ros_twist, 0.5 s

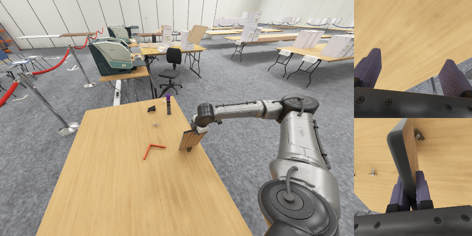R 367 -510 1043, 23 -17 -96, -76 58 -29, 13. L 252 370 945, 0 0 -100, 0 100 0, 94. Base. Head -56 42. Camera 207 -69 1548, 42 -62 -67, -83 -56 0

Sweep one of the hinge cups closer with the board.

right_twist: {linear: {x: -0.042, y: 0.031, z: 0.000}, angular: {x: 0.01, y: 0.00, z: 0.00}}
right_gripper: {position: 0.000}
left_twist: {linear: {x: 0.000, y: 0.000, z: 0.000}, angular: {x: 0.00, y: 0.00, z: 0.00}}
left_gripper: {position: 0.094}
cmd_vel: {linear: {x: 0.000, y: 0.000}, angular: {z: 0.000}}
head: {pan: 0.00, tilt: 0.00}
